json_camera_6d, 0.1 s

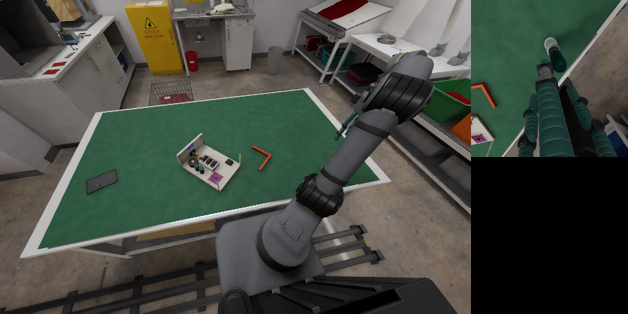R 491 -85 697, -2 60 80, 100 5 -2, 62. Base. Camera 771, 0 -60 -80
{"arm": {"position": [0.491, -0.085, 0.697], "rotation": [0.056, -0.799, 0.598, 0.998, 0.054, -0.021], "gripper": 0.062}, "base": [0.000, 0.000, 0.000]}

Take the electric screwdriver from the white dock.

{"arm": {"position": [0.516, -0.078, 0.706], "rotation": [0.058, -0.799, 0.598, 0.998, 0.050, -0.029], "gripper": 0.062}, "base": [0.000, 0.000, 0.000]}
